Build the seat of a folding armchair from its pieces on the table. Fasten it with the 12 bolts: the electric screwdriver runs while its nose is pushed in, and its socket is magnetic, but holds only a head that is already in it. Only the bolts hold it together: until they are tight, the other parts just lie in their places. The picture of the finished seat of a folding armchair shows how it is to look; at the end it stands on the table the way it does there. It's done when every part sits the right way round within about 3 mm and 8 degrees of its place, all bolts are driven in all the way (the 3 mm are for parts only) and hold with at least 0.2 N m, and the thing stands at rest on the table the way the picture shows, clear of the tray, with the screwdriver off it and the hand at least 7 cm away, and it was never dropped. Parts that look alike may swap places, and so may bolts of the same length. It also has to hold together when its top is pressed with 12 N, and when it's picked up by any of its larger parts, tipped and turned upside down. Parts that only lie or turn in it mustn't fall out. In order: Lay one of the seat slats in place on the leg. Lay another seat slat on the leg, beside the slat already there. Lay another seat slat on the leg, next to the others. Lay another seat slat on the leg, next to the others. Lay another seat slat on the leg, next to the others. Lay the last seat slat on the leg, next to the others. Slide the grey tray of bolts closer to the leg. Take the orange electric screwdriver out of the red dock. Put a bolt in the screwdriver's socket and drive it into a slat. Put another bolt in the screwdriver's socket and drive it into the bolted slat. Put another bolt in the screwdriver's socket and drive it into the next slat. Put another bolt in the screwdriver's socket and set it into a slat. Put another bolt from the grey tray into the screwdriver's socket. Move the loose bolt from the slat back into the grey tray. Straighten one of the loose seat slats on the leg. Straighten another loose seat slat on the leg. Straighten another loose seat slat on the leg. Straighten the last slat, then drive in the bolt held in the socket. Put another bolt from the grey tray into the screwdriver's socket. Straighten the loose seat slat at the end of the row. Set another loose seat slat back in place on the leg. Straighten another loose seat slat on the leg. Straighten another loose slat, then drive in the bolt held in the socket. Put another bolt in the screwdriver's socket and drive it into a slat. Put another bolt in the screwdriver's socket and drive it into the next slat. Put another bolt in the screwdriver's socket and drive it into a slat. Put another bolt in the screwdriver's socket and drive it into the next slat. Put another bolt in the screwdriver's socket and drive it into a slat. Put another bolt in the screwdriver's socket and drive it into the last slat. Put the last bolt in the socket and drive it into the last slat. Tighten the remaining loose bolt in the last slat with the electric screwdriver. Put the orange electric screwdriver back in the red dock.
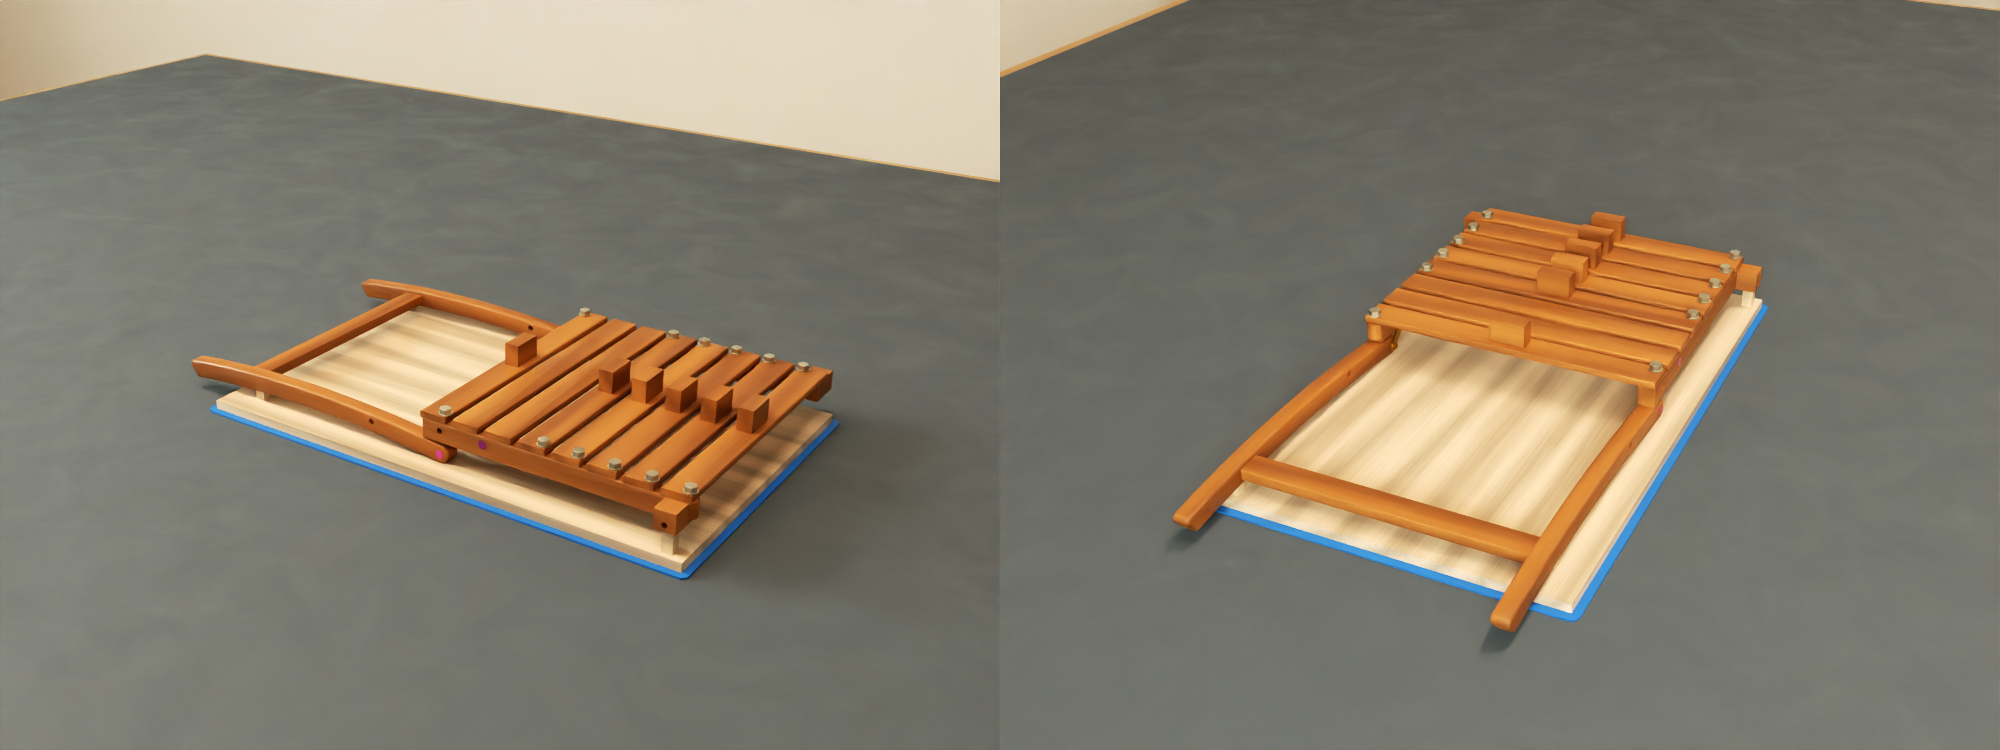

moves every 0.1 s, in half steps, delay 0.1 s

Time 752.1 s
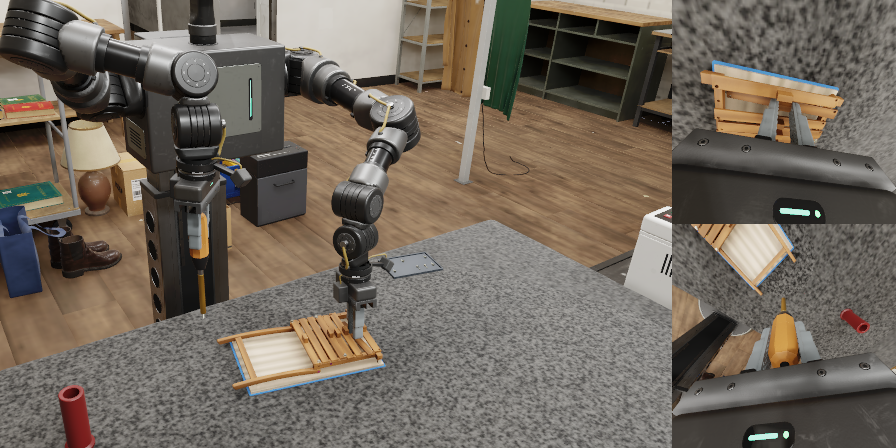C527 R445632500497600500488500401031e388544499 L521698525505599485538484409017e538598583

L502496496
hold
L500500498
L500498498
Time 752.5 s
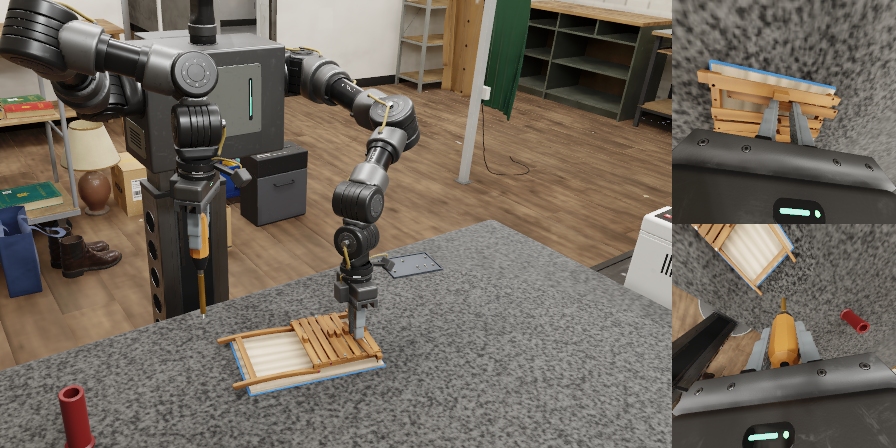C527 R445632500497600500488500401031e388544499 L521697524505599485538484409017e538597583

L498498500502500500500
L500496500504500500500
L500496500506500503500
L500494500506500503500
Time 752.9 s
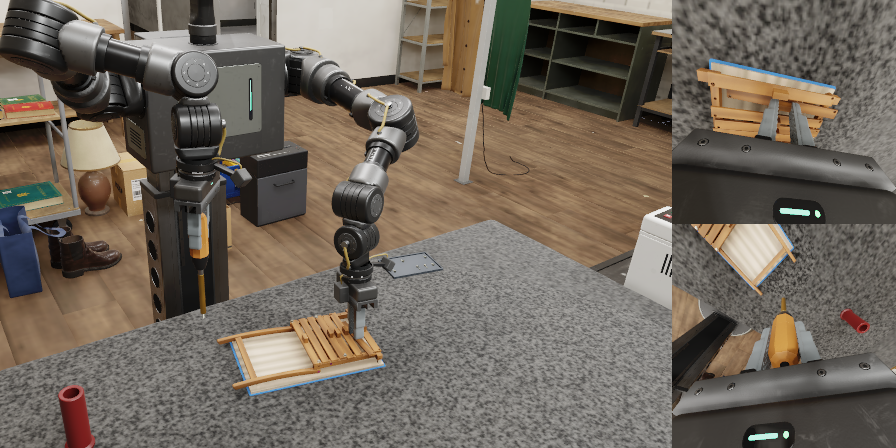C527 R445632500497600500488499401031e388544499 L521697524505599487538486408017e537597582

L500492500508500503500
L500490500508500503500
L500490500510500503500
L500490500510500503500
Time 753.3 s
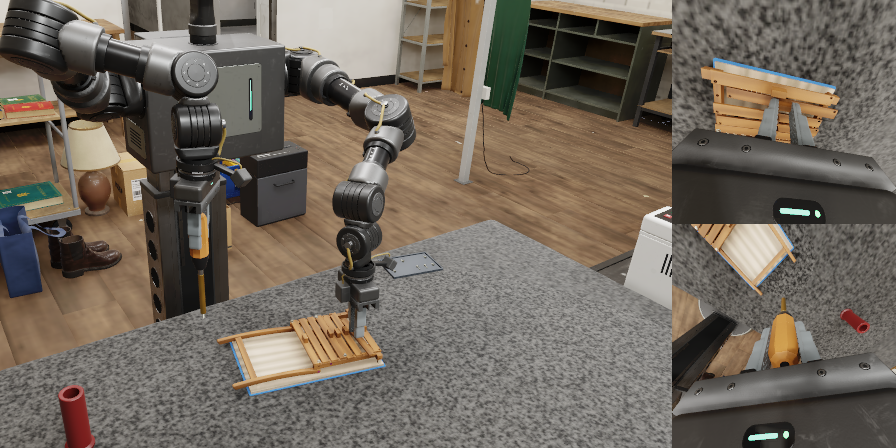C527 R445632500497600500488499401031e388544499 L521695524503600492538492408017e534596580

L500490500510500503500
L500490500508500503500
L500492500506500503500
L500494500504500502500
